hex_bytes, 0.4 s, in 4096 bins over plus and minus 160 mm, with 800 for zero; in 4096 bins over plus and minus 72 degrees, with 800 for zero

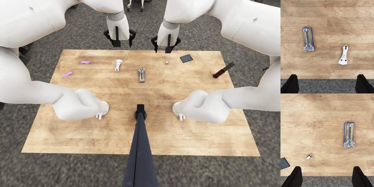R 145 446 470, 0 100 0, -100 0 2, 80. L -108 416 480, 0 100 0, -100 0 1, 89. Camera 782, 0 93 36, 100 0 0

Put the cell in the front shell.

90146395A8007FF8B1AEB800801800800800800000
